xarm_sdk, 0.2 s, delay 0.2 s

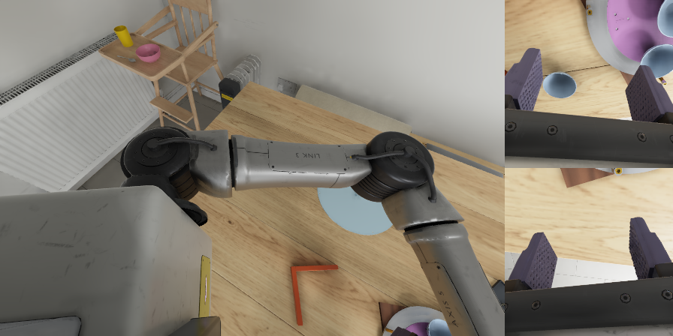R 454 -305 108, 7 20 -98, 95 -32 0, 76. L 462 -95 150, 12 7 -99, 57 -82 1, 88. Base. Camera 165 66 632, 4 49 -87, 100 -8 0
right.set_servo_cartesian([454.4, -305.4, 107.7, 179.8, -12.3, 71.6])
right.set_gripper_position(688)
left.set_servo_cartesian([462.4, -95.3, 150.4, 179.4, -8.3, 34.7])
left.set_gripper_position(791)
base.move(0.0, 0.0, 0.0)

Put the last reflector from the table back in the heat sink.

right.set_servo_cartesian([454.1, -305.6, 107.6, 179.8, -12.3, 71.6])
left.set_servo_cartesian([375.8, -100.0, 118.7, 179.4, -9.8, 7.5])
